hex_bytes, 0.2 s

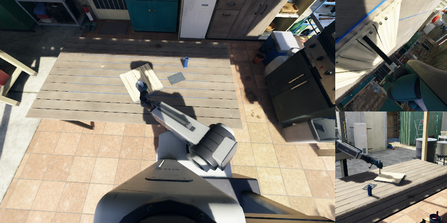R -180 749 554, 31 7 95, -93 21 29, 0, tips 36 65 102, 18 32 75, 5 29 74, -8 26 68, -20 27 69. Base. Camera 884, 0 93 36, 100 0 0

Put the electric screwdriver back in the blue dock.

8018087FB7CC7F4808FFF800800800800800800800800800800800800800800800800800800
